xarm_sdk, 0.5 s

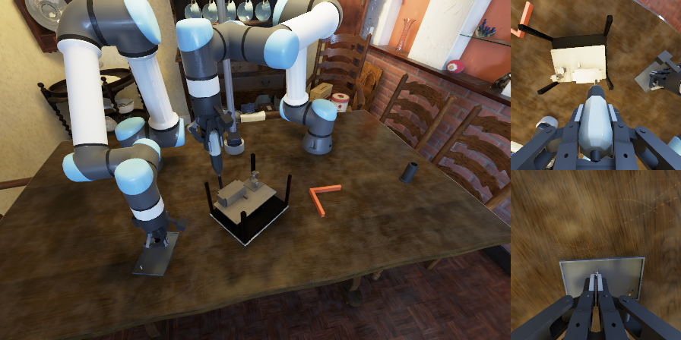R 513 -291 817, -1 -3 -100, 94 -33 0, 2. L 387 -95 1073, 0 3 -100, 50 -86 -2, 32. Camera 957 -89 1446, -74 15 -66, 20 98 0
right.set_servo_cartesian([513.4, -290.8, 817.4, -179.7, 1.7, 70.7])
right.set_gripper_position(17)
left.set_servo_cartesian([387.1, -95.4, 1073.0, -178.6, -0.6, 30.1])
left.set_gripper_position(322)

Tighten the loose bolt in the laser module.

right.set_servo_cartesian([513.3, -291.2, 817.6, -179.7, 1.9, 70.7])
right.set_gripper_position(0)
left.set_servo_cartesian([374.7, -3.0, 1071.9, -181.3, 1.6, 30.1])
left.set_gripper_position(224)
